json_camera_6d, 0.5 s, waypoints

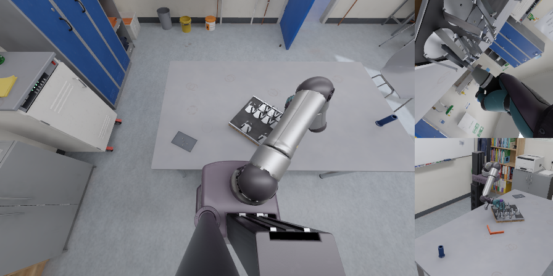R 527 -251 861, 30 -82 48, -95 -20 24, 0, tips 35 64 103, 20 37 69, 6 35 69, -9 31 64, -22 30 62. Base. Camera 848, 0 -41 -91
{"arm": {"position": [0.527, -0.251, 0.861], "rotation": [0.099, 0.528, 0.844, -0.950, -0.202, 0.238], "gripper": 0.000, "thumb": [0.035, 0.064, 0.103], "index": [0.020, 0.037, 0.069], "middle": [0.006, 0.035, 0.069], "ring": [-0.009, 0.031, 0.064], "little": [-0.022, 0.030, 0.062]}, "base": [0.000, 0.000, 0.000]}

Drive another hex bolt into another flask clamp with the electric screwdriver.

{"arm": {"position": [0.527, -0.253, 0.862], "rotation": [0.097, 0.530, 0.842, -0.950, -0.203, 0.237], "gripper": 0.000, "thumb": [0.034, 0.066, 0.101], "index": [0.021, 0.044, 0.056], "middle": [0.005, 0.044, 0.061], "ring": [-0.009, 0.041, 0.055], "little": [-0.022, 0.039, 0.047]}, "base": [0.000, 0.000, 0.000]}
